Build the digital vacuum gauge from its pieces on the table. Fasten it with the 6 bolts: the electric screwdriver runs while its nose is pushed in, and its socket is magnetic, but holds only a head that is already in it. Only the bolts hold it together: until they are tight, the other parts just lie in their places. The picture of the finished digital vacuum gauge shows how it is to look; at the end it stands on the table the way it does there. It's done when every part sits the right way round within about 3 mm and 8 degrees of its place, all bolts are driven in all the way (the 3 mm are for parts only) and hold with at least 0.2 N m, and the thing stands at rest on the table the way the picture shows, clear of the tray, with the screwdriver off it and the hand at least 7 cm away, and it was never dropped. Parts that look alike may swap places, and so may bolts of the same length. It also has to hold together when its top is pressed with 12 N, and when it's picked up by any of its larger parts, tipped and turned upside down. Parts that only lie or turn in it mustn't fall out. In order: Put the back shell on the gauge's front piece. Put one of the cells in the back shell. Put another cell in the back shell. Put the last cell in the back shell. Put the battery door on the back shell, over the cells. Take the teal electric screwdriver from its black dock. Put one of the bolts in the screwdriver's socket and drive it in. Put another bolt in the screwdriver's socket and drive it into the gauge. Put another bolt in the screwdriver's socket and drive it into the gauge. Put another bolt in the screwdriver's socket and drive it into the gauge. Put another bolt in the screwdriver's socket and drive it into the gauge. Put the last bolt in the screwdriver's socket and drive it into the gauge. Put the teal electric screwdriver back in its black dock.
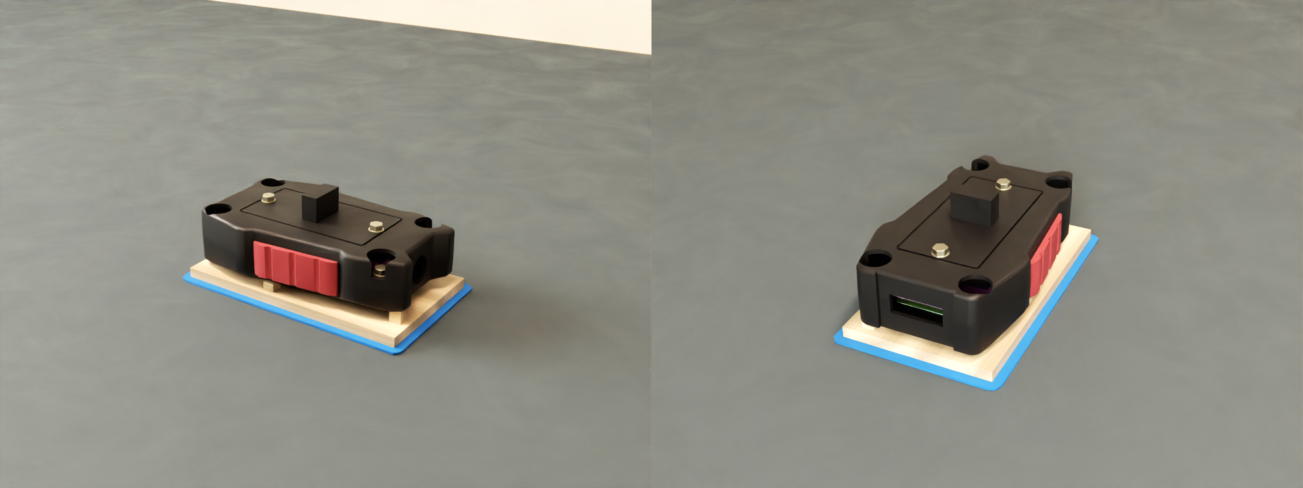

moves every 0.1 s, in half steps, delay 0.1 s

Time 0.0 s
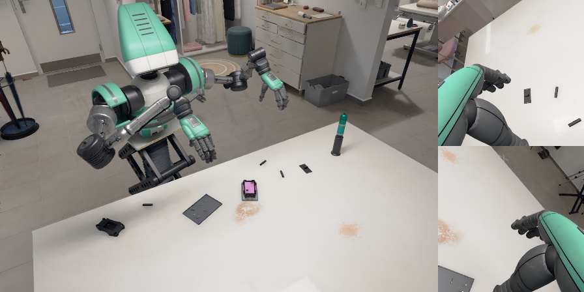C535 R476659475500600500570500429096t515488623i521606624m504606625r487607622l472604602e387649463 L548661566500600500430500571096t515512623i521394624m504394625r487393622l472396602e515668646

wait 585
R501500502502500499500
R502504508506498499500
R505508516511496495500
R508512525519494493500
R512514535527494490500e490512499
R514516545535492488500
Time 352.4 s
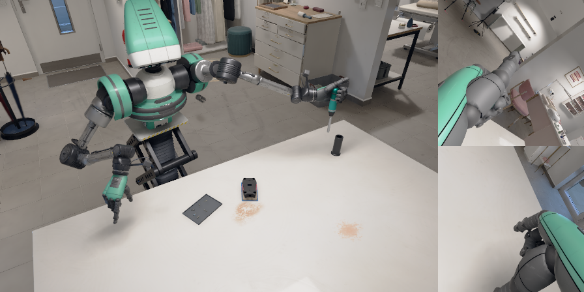C535 R398713455498600496476496403071t515488623i515605624m506544574r491540566l479539559e333695517 L625651554569500427427500431000t565405580i522458573m505461574r489463572l471456576e499619565

L427472453500534500500l500501499e481414538
L435478463501530502500e493420549
L449482475500522500500m500499495l500501498e500438547
L466490486503516501500r500499496e506456541
L482496494503510501500i500499495e508476528
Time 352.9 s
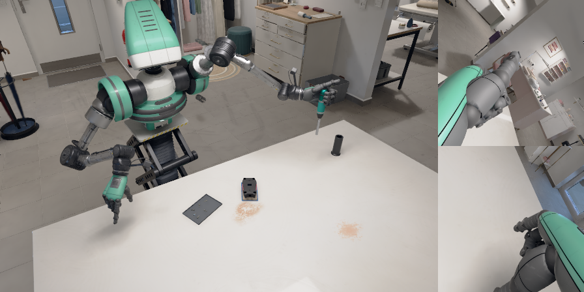C535 R399712455498600496476495403071t515488623i515605624m506544574r491540566l479539559e333695516 L609646544551499414414500449000t565405580i522458573m505461573r489463572l471457575e496602575

hold
L501500502r500499496
Lm500499495
hold
Lr500499496
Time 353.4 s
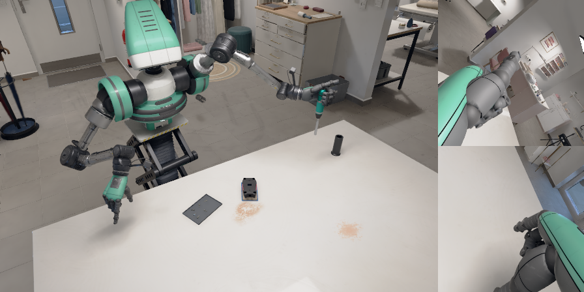C535 R399712455498600496476495403071t515488623i515605624m506544574r491540566l479539559e333695516 L609646543549500413413500451000t565405580i522459572m505461573r489464572l472457575e497601576

hold
hold
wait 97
L497496499502504499500
L494496499500512500500
L494498499500524500500r500499496
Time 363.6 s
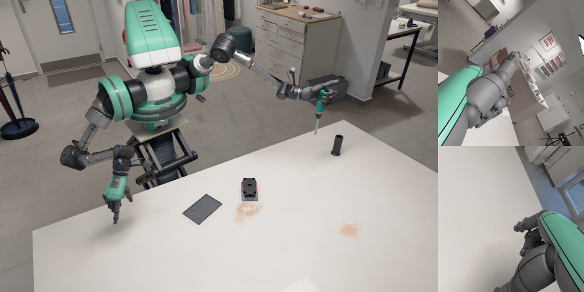C535 R399712455498600496476495403071t515488623i515605624m506544574r491540566l479539559e333695516 L608646543546500411411500454000t565405580i522459572m505461573r489464571l472457575e498601577

L493498497501534502500e537492545
L493498497503538501500
L490496495503540501500
L490496492502542499500m500499495
L492496491500542500500
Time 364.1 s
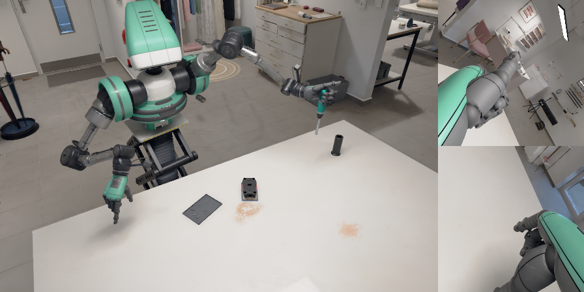C535 R399712455498600496476495403071t515488623i515605624m506544574r491540566l479539559e333695516 L606646541515500401401500485000t565405580i522459572m505461573r489464571l472457575e507601587

L495498491500540500500
L494498494503536501500r500499496e529530506
L495500496503528501500e521532492
L493498497503520501500
L493496497502512499500e507516493
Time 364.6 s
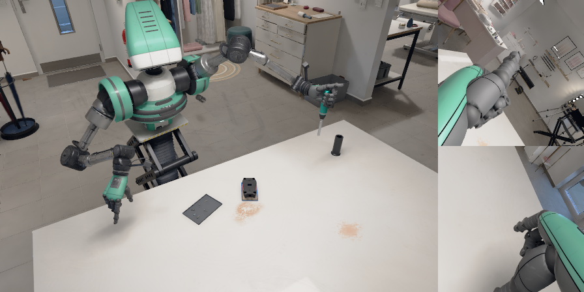C535 R399712455498600496476495403071t515488623i515605624m506544574r491540566l479539559e333696516 L604646539489500401401500511000t565405580i522459572m505462573r489464571l472457575e513606589

hold
hold
Li501499495
hold
hold
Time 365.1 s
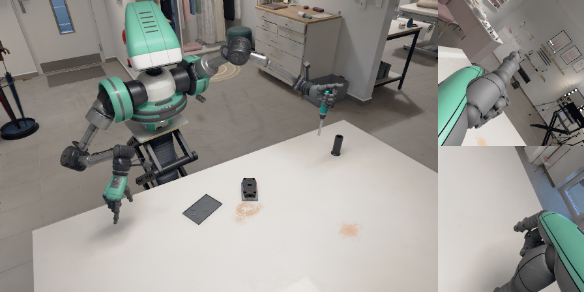C535 R399712455498600496476495403071t515488623i515605624m506544574r491540566l479539559e333696516 L603646539485500401401500515000t565405580i522459572m505462573r489464571l472457575e513608588

Lr500499496
Lm500499495l500501498
hold
hold
L500498500m500498495r500499496e497510480
L501498502e489534448
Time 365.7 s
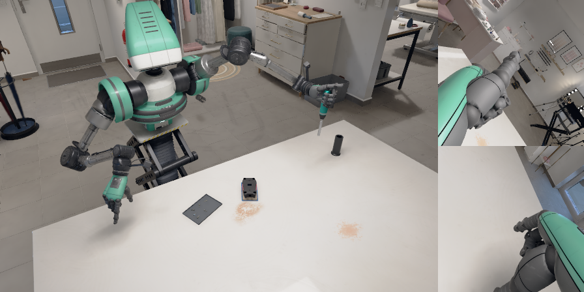C535 R399712455498600496476495403071t515488623i515605624m506544574r491540566l479539559e333696516 L603646539485500401401500515000t565405580i522460572m505462572r489465571l472458574e513609587

Le481556427
Re498498501 Le480570425
Lr500499496e481576434
Re499492503 Le483580445
Le488594453
